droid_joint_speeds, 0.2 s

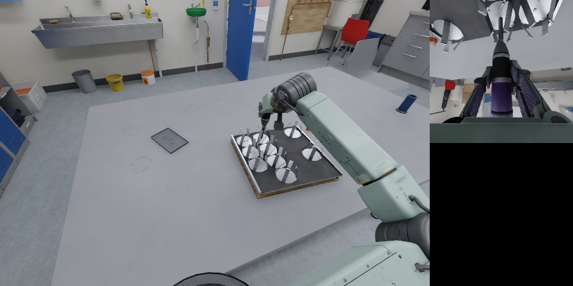R joints 78 87 -72 105 -110 67 -149, 834 -225 162, 73 -2 -69, 4 100 2, 32. Torso joints 568. Base. Camera 239 -4 544, 74 -3 -67, -4 -100 0

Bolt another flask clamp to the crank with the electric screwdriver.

[-0.01, -0.01, -0.01, -0.01, -0.01, -0.01, 0.00, 0.83, 0.000, 0.000, 0.000, 0.00]
